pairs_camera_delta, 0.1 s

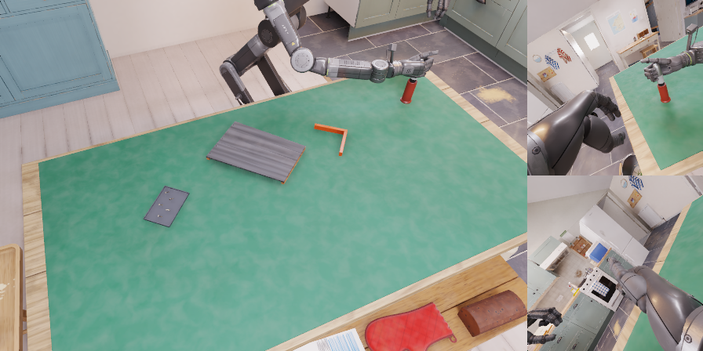R 654 -491 1568, 60 -61 51, 80 46 -39, 0, tips 64 95 80, 22 52 79, 5 51 79, -12 49 79, -30 51 79. L 740 -700 1682, -9 87 48, -37 -47 80, 28, tips 15 -26 124, 23 -68 125, 6 -68 125, -10 -40 66, -21 -39 60. Base. Camera 1826, 1 -65 -76

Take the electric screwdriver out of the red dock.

R: position x=+1 y=-14 z=-17 rotation rx=-0.3 ry=+0.1 rz=+0.3 thumb thumb_x=+0 thumb_y=+0 thumb_z=+0 index index_x=+0 index_y=+0 index_z=-2 middle middle_x=+0 middle_y=-1 middle_z=-3 ring ring_x=+0 ring_y=+0 ring_z=-1 little little_x=+0 little_y=+0 little_z=+0 | L: position x=+0 y=+0 z=+0 rotation rx=+0.1 ry=+0.1 rz=-0.1 thumb thumb_x=+0 thumb_y=+0 thumb_z=+0 middle middle_x=+0 middle_y=+1 middle_z=+0 ring ring_x=+0 ring_y=+0 ring_z=+0 little little_x=+0 little_y=+0 little_z=-1 | base forward=+0 left=+0 turn_left=+0.0
